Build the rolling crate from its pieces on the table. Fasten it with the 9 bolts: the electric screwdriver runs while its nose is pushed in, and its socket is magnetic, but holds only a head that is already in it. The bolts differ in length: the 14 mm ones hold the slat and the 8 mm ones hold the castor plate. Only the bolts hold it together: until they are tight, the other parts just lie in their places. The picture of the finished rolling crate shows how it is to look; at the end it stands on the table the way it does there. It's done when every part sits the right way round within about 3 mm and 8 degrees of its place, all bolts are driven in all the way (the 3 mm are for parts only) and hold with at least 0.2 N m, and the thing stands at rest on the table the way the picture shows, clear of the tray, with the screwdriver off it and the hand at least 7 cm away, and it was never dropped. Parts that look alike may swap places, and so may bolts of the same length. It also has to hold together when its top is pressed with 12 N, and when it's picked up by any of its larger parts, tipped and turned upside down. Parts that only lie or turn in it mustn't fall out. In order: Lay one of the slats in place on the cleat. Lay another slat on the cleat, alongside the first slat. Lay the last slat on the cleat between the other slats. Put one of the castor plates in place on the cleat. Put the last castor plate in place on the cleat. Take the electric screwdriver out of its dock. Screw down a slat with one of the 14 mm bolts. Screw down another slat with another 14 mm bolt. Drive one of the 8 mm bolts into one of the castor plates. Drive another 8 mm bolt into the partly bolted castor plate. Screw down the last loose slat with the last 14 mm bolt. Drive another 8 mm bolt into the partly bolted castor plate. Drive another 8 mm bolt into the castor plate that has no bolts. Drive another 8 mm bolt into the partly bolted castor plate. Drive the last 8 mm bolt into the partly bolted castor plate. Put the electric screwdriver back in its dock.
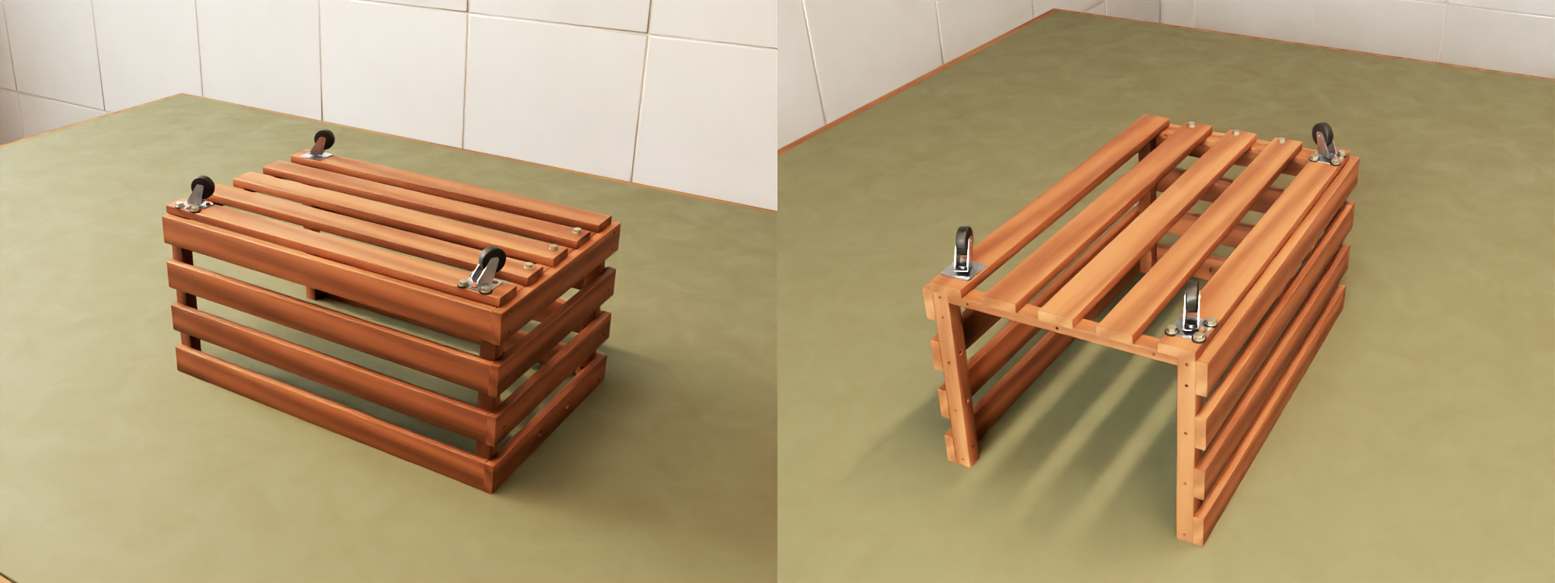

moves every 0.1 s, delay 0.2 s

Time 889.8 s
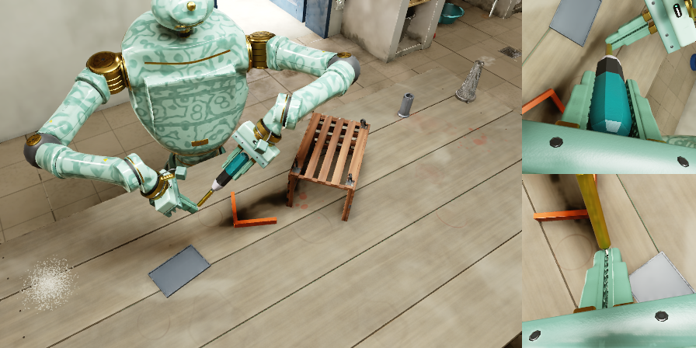C546 R455720428556581517529500404002e358686448 L479692435436575482429453553029e556659504

R501497501 L499500500
L500499501
L500498501
hold
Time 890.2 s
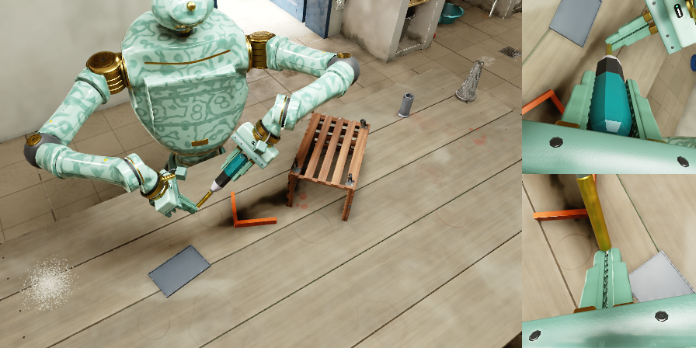C546 R455720428556581517529500404002e358686448 L478692435436575481429453553029e556659504

hold
L499500501
hold
hold
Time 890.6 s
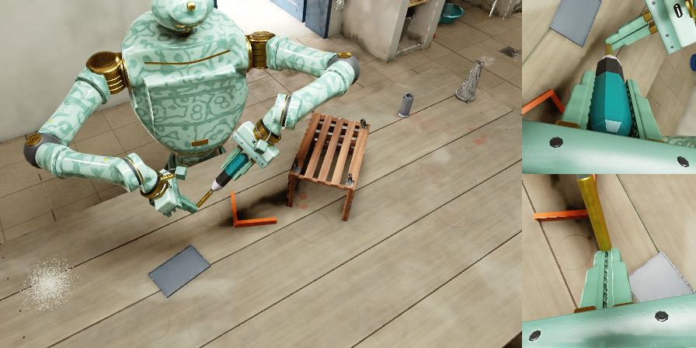C546 R455719428556581517529500404001e358686448 L479692435436575481429453553029e556659504

hold
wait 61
R501499501500500499515
R501499501500500499508
hold
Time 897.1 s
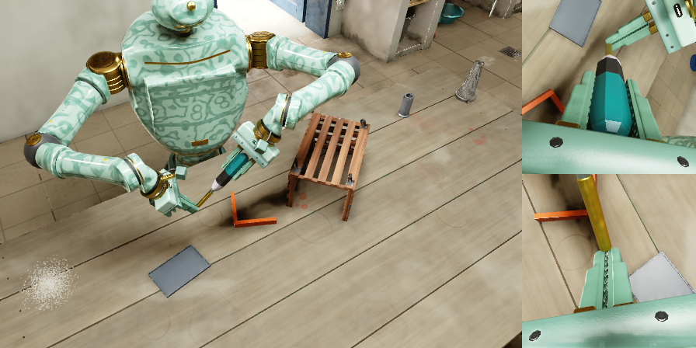C546 R455719428557581517529500404004e358686448 L479692435436575481429453553029e556659504

hold
hold
hold
R497498500 L502496502
R493495499 L506492503
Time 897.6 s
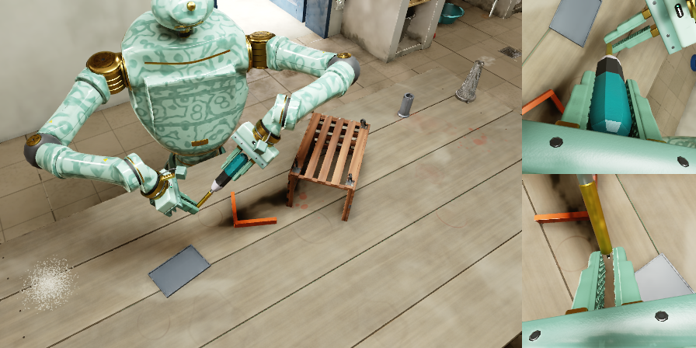C546 R455719428557580517529500404011e358686448 L478692435436575481429453553029e556659504

R483491500500501502503 L518487505501500498500
R472488502500502505500 L531484509502500494500
R460486505499503509505 L543485512502500491500
R453486510499504512500 L549489513503500489500
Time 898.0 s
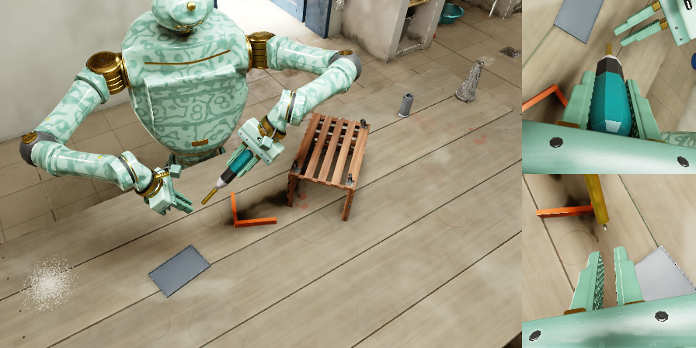C546 R450717428556581517528501404013e356685449 L484689436438576482428454552029e557658506

R449486513499504514505 L554491514504500487500e507480520
R448488515499505515500e472479517 L556490514504500486500
R449488516498505515504 L557489515504500486500
R450491514499505515500 L558493514504500487500
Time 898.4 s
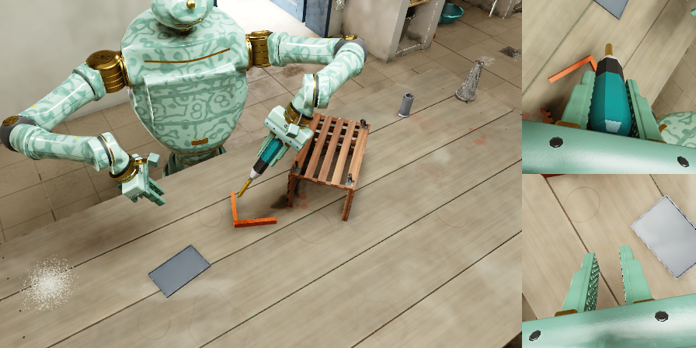C546 R431711432542590512522503402023e344676454 L505685442452586486422464551029e561651513

R451487511498505514505 L557489512504500487500e501481516
R449485513498505514500 L556489515504500486500
R449485514497505514505 L554488516504500486500
R451486513497505514500 L554488515504500486500
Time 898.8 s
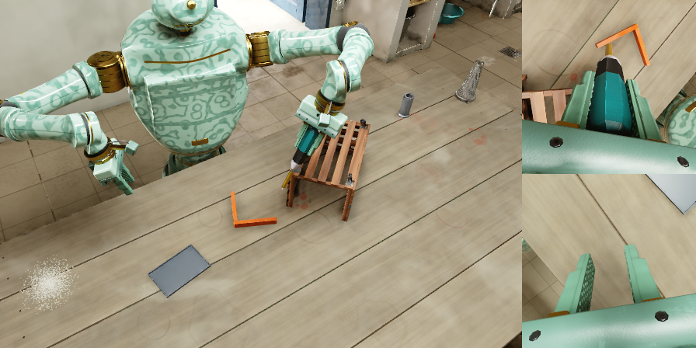C546 R410706437524597507513504401032e333670462 L529681447469595492416477549029e563644521

R457488512498505513500 L554488515504500486500
R464489510498504511500 L554488514504500486500
R474492508499503508503 L547493513503500488500
R484495505499502506500 L538502510503499491500
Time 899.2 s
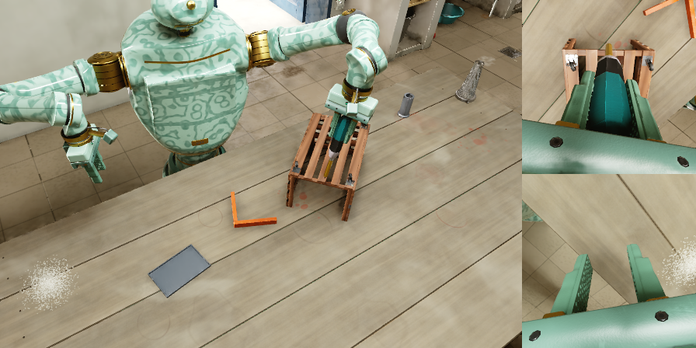C546 R390701442507600502505501400037e324666471 L552677454488599497413491548029e562638526

R491497502 L525509506502499494500
L512511502
L503507501
hold
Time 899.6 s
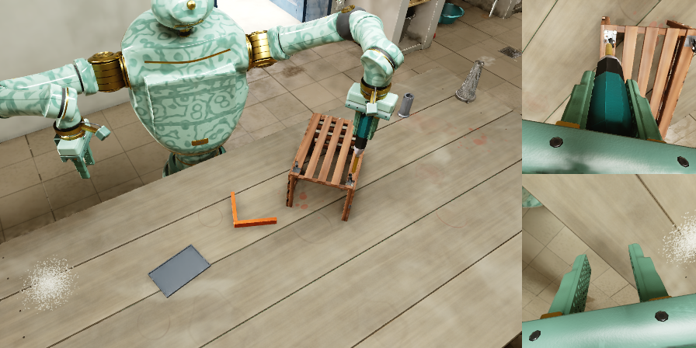C546 R384699444500600500503500400040e321665474 L566679457500600500412499547029e562637528

L499499501
hold
hold
hold
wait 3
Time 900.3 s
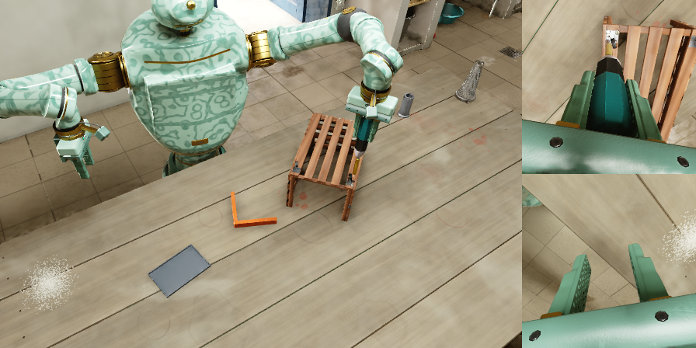C546 R384699444500600500503500400040e321665474 L566680457500600501412500547029e563638528

hold
hold
hold
hold
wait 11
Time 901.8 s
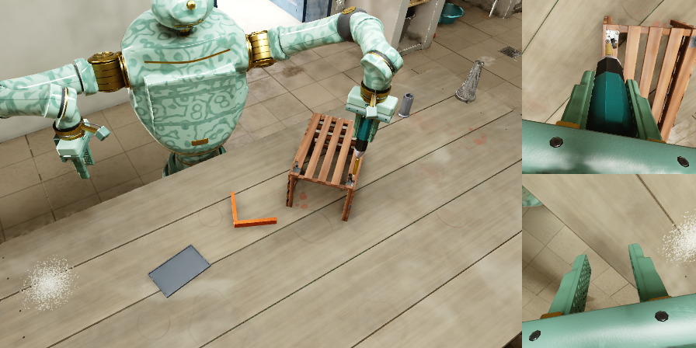C546 R384699444500600500503500400040e321665474 L566680457500600501412500547029e563638528

hold
hold
hold
hold
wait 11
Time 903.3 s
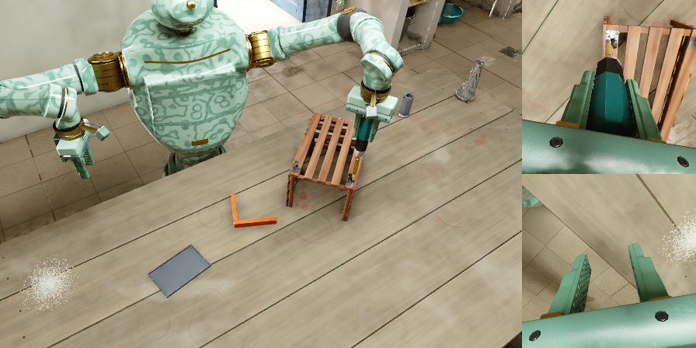C546 R384699444500600500503500400040e321665474 L566680457500600501412500547029e563638528

hold
hold
hold
hold
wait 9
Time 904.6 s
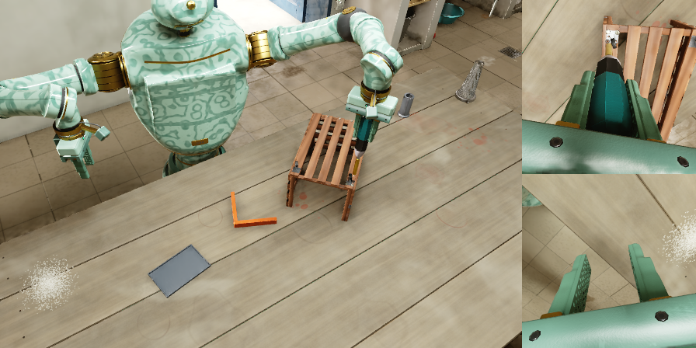C546 R384699444500600500503500400040e321665474 L566680457500600501412500547029e563638528

hold
hold
hold
hold
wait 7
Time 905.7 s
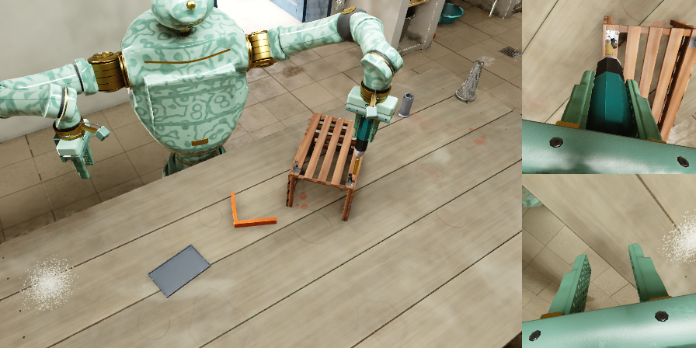C546 R384699444500600500503500400040e321665474 L566680457500600501412500547029e563638528

hold
hold
hold
hold
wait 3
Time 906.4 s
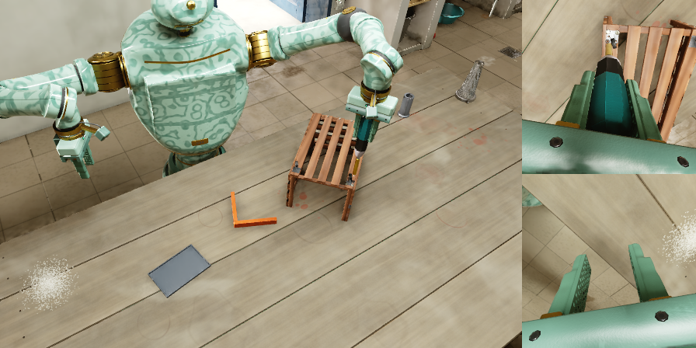C546 R384699444500600500503500400040e321665474 L566680457500600501412500547029e563638528

hold
hold
hold
hold
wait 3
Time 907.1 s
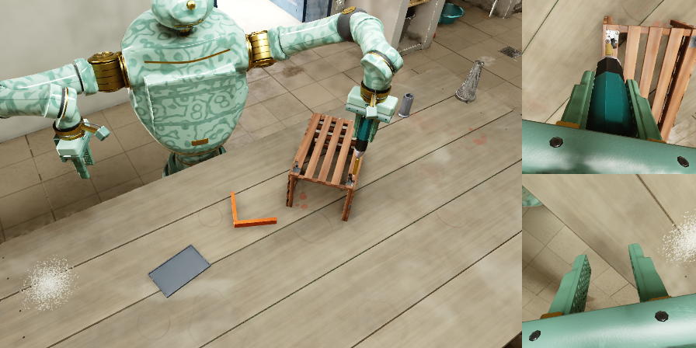C546 R384699444500600500503500400040e321665474 L566680457500600501412500547029e563638528

hold
hold
hold
hold
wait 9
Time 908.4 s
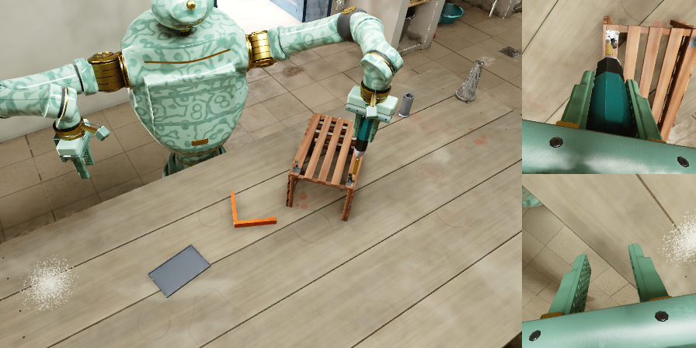C546 R384699444500600500503500400040e321665474 L566680457500600501412500547029e563638528

L500499501
L501500500
L501501499
L500502499
L499502500
L500503501
L500504501
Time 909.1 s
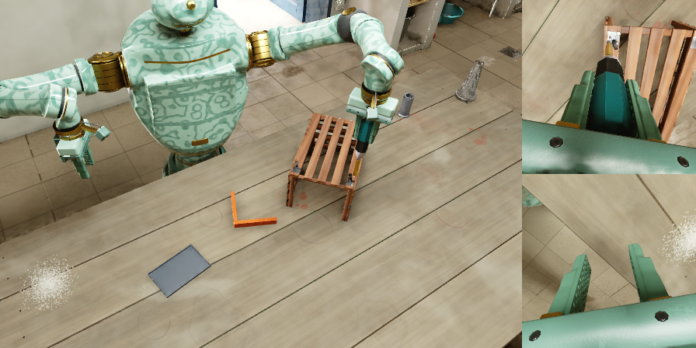C546 R384699444500600500503500400040e321665474 L566681456500600501412500547029e563638528

L500504500
L500504500
L499503501
L499502502
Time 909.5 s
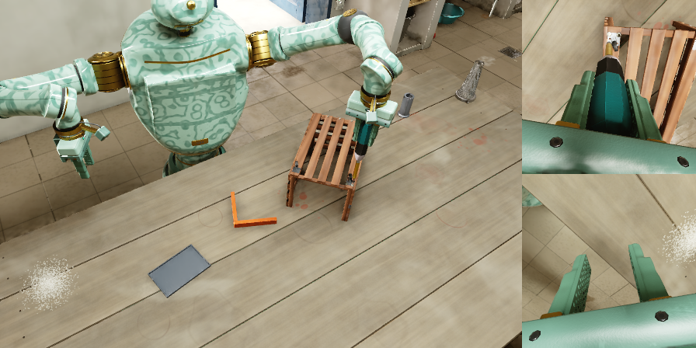C546 R384699444500600500503500400040e321665474 L566683456500600501412500548029e564639528

L499501501
L500501500
L500501500
L500500501
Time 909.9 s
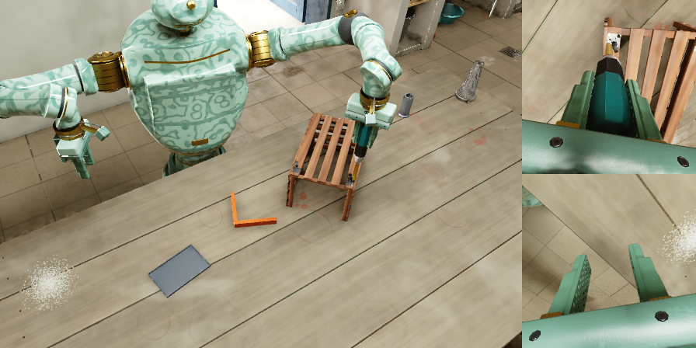C546 R384699444500600500503500400040e321665474 L566685456500600501412500547029e564640528

L500499501
hold
hold
hold
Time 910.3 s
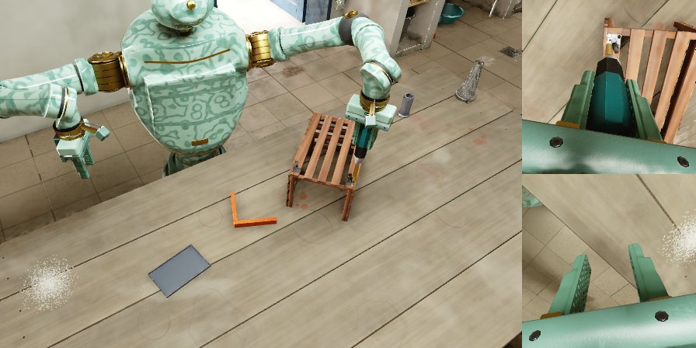C546 R384699444500600500503500400040e321665474 L566686456500600501412500547029e565641528

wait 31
L499498501
L499499502
L499501502
L500503502
L499504501
L499505501
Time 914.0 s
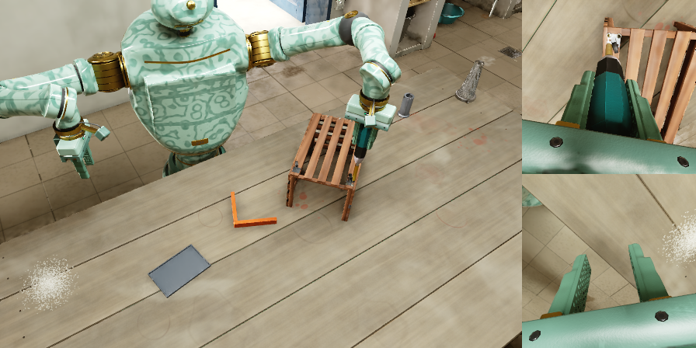C546 R384699444500600500503500400040e321665474 L566686456500600500412500547029e565641528

L500504500
hold
hold
hold
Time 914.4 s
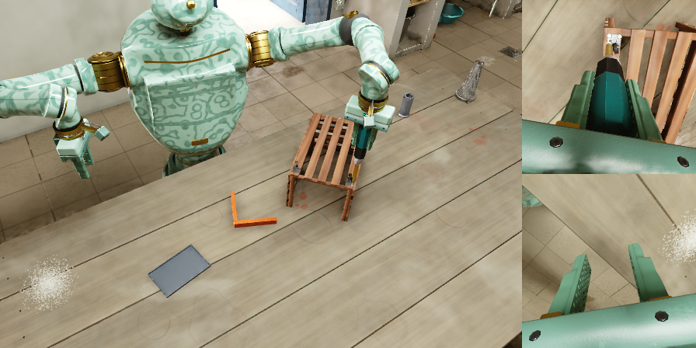C546 R384699444500600500503500400040e321665474 L566687456501600500412500548029e565641528

hold
L500503501
L500504501
hold
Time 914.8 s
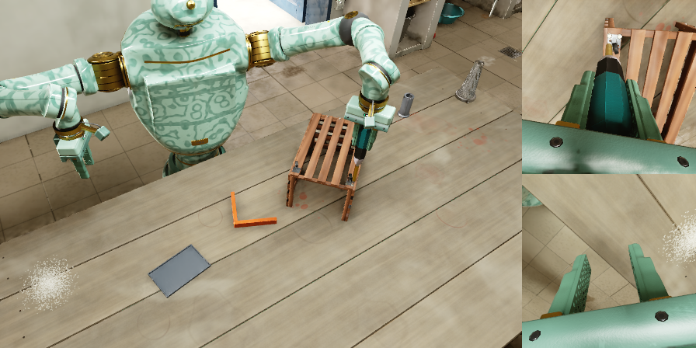C546 R384699444500600500503500400040e321665474 L566687456500600500412500547029e565641528

hold
hold
hold
hold
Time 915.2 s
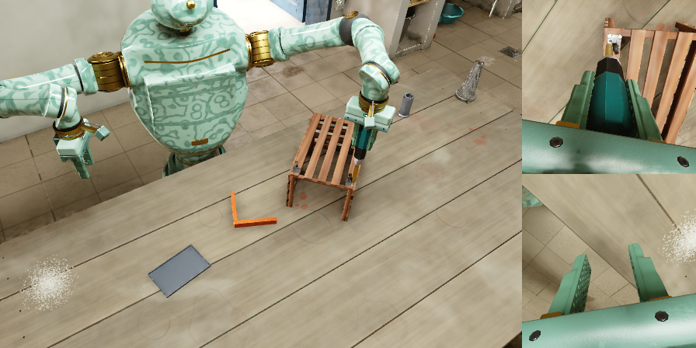C546 R384699444500600500503500400040e321665474 L566687456500600500412500547029e565641528

L500503500
hold
L500504501
L500504501500501500500
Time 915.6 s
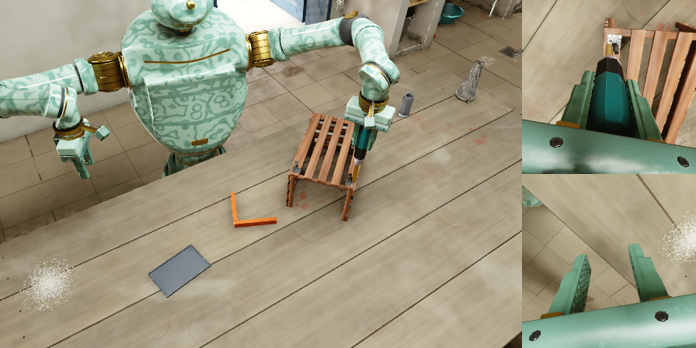C546 R384699444500600500503500400040e321665474 L566687456500600500412500547029e565641528

hold
hold
hold
hold
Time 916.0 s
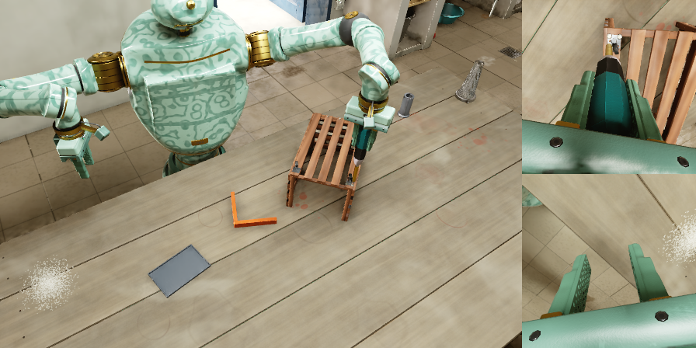C546 R384699444500600500503500400040e321665474 L566687456501600500412500548029e565641528

hold
L500504501
hold
hold
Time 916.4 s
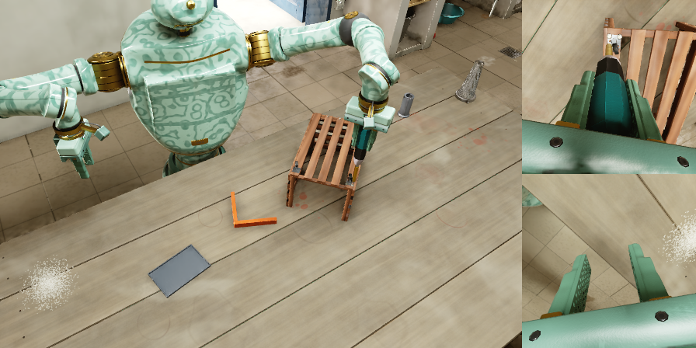C546 R384699444500600500503500400040e321665474 L566687456501600500412500548029e565641528

hold
L500504500
hold
hold
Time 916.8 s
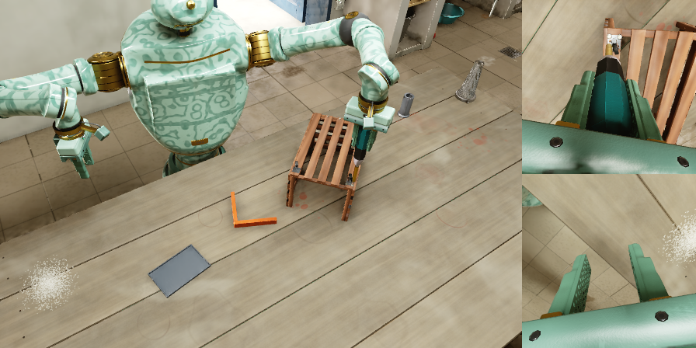C546 R384699444500600500503500400040e321665474 L566688456501600500412501548029e565642529

L500504501
hold
hold
hold
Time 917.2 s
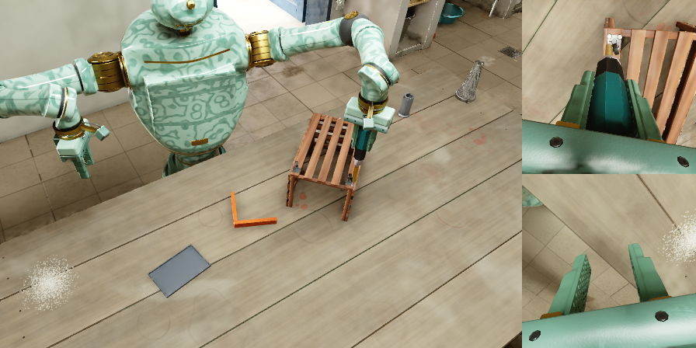C546 R384699444500600500503500400040e321665474 L566688456501600500412501548029e565642528

hold
hold
hold
hold
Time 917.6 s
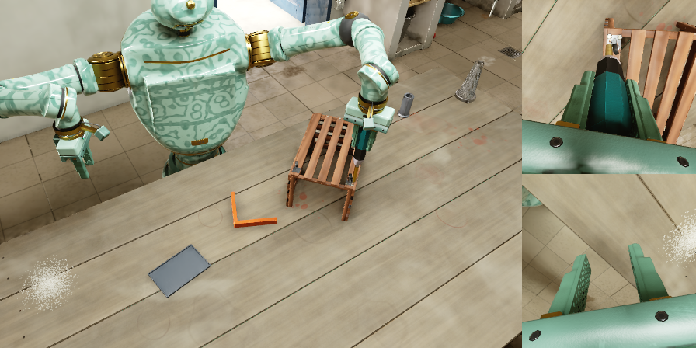C546 R384699444500600500503500400040e321665474 L566688456501600500412501548029e565642528

hold
hold
hold
hold
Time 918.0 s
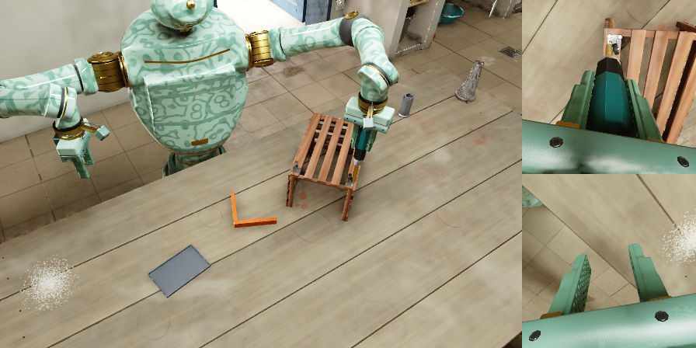C546 R384699444500600500503500400040e321665474 L566688456501600500412501548029e565642528

hold
hold
hold
hold
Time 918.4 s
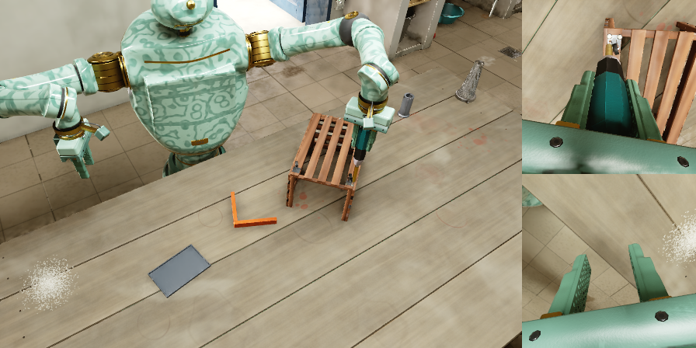C546 R384699444500600500503500400040e321665474 L566688456501600500412501548029e565642528

hold
hold
hold
hold
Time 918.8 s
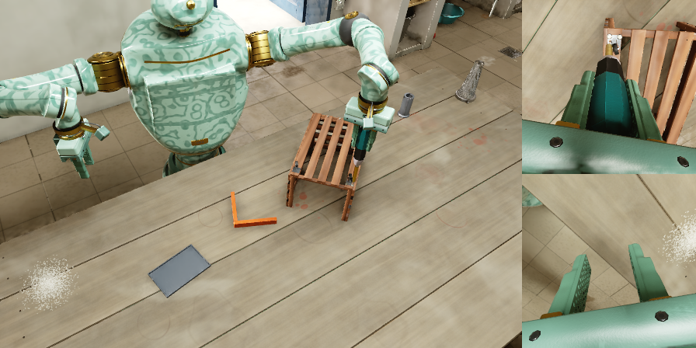C546 R384699444500600500503500400040e321665474 L566688456501600500412501548029e565642528

hold
hold
hold
hold
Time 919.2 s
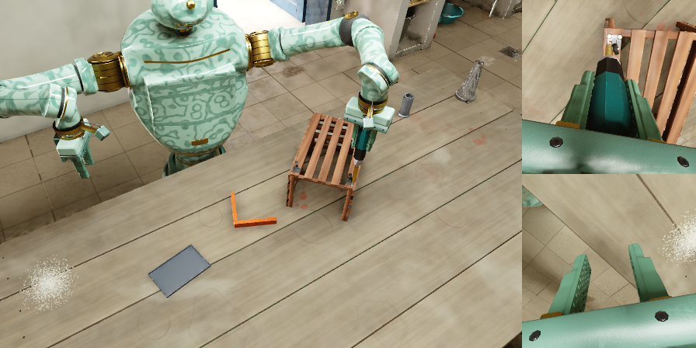C546 R384699444500600500503500400040e321665474 L566688456501600500412501548029e565642528

hold
hold
hold
hold
